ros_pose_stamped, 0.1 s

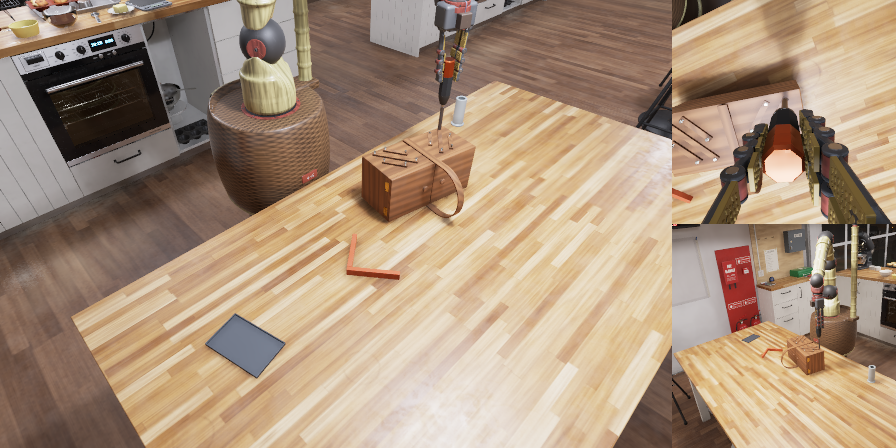R 441 314 1091, 0 0 -100, 35 94 0, 32. Base. Camera 1090 -684 1587, -55 49 -67, 68 73 -2
pose: {position: {x: 0.4409, y: 0.3141, z: 1.0907}, orientation: {x: -0.175, y: -0.985, z: 0.000, w: 0.000}}
gripper: {position: 0.0315}
base: {forward: 0.0000, left: 0.0000, turn_left: 0.000}

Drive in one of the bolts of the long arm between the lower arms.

pose: {position: {x: 0.4394, y: 0.3124, z: 1.0869}, orientation: {x: -0.175, y: -0.984, z: 0.007, w: 0.008}}
gripper: {position: 0.0000}
